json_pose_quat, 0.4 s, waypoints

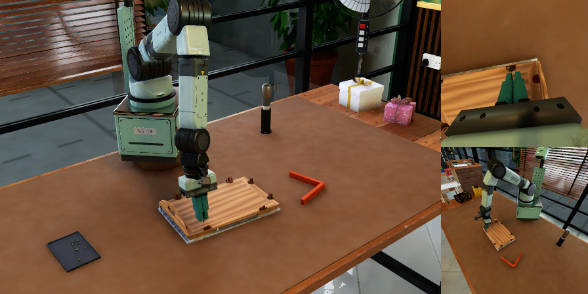R 237 -426 61, 10 -13 -99, -78 -62 0, 6. Camera 485 -1601 875, -14 88 -45, 99 15 -2
{"arm": {"position": [0.237, -0.426, 0.061], "rotation": [0.035, 0.897, -0.434, 0.072], "gripper": 0.006}}

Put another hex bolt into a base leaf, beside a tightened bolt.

{"arm": {"position": [0.237, -0.429, 0.052], "rotation": [0.036, 0.897, -0.433, 0.077], "gripper": 0.003}}
